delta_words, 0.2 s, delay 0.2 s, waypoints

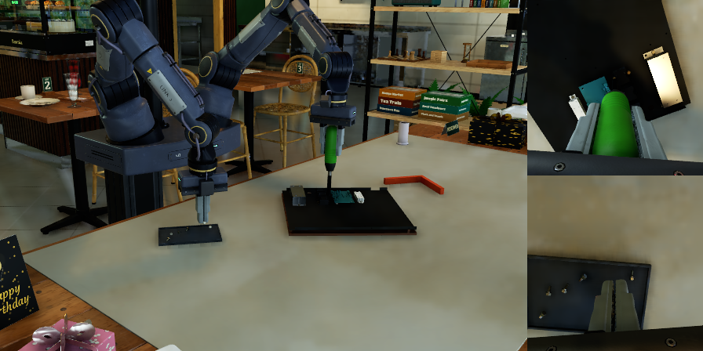R -146 509 1269, -3 100 8, 94 0 34, 2. L 182 380 1434, -1 100 -1, -90 -1 44, 31. Base. Camera 546, 0 30 95, 100 -1 0

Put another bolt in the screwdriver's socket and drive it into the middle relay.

R right 1 up 3 cw 1 close 1 L right 1 up 17 tipaway 0 close 31 B500500500
